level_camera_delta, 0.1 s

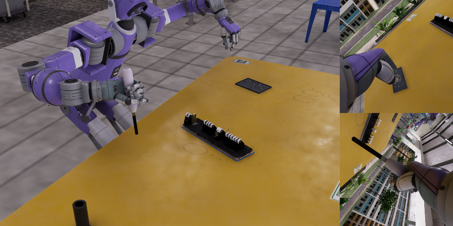R -88 576 1160, 84 0 -54, 54 0 84, 0, tips 35 63 103, 20 38 67, 6 37 67, -9 34 61. L 250 701 1906, 0 100 0, -73 0 68, 3, tips 15 -34 125, 16 -60 125, 6 -44 74, -10 -40 66. Base. Camera 905, -2 48 88, 100 3 0

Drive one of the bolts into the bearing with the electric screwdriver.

R500500500500500501500t500502499i501509489m500509491r499509492 L500500500500500500501t500500500i500500500m500500500r500500500 B500530499
